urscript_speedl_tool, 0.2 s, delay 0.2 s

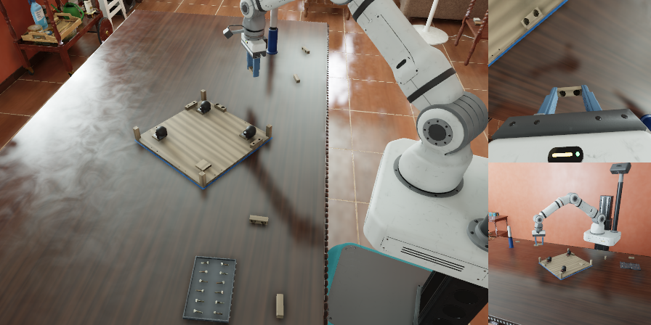R 33 677 1203, 0 100 1, -34 -1 94, 46. Base. Camera 776, 0 68 73, 100 0 0

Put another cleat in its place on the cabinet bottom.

speedl(in_tool([0.206, -0.089, -0.007, -0.03, 0.01, -0.25]), a=5)
rq_move(162)
set_base([0.000, 0.000, 0.00])
